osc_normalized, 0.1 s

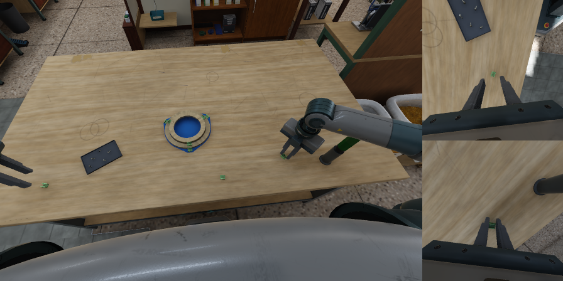R 409 -351 37, 0 0 -100, -80 -60 0, 19. L 398 613 90, 0 1 -100, -96 -27 0, 44. Camera 120 -7 701, 50 -6 -86, -11 -99 0

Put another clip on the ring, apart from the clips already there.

[0.044, 0.056, 0.036, 0.000, 0.000, 0.000, 0.85, 0.000, 0.000, 0.000, 0.000, 0.000, 0.000, 0.31]
